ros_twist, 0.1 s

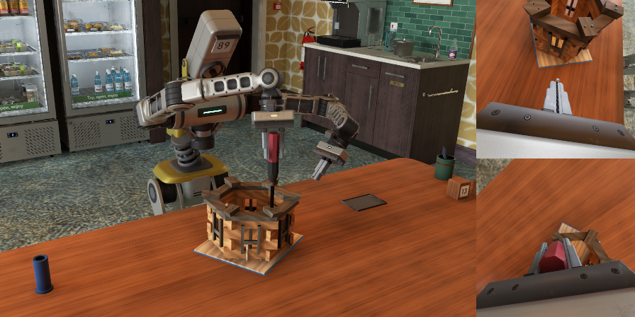R 596 -70 352, 27 -11 -96, -40 -92 -1, 30. L 442 225 171, 5 -66 -75, -100 -8 0, 2. Base. Camera 1688 -857 827, -80 49 -34, 52 85 1

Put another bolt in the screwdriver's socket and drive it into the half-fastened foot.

right_twist: {linear: {x: -0.075, y: 0.069, z: 0.041}, angular: {x: 0.42, y: 0.11, z: 0.16}}
right_gripper: {position: 0.000}
left_twist: {linear: {x: 0.000, y: 0.000, z: 0.000}, angular: {x: 0.00, y: 0.00, z: 0.00}}
left_gripper: {position: 0.000}
cmd_vel: {linear: {x: 0.000, y: 0.000}, angular: {z: 0.00}}
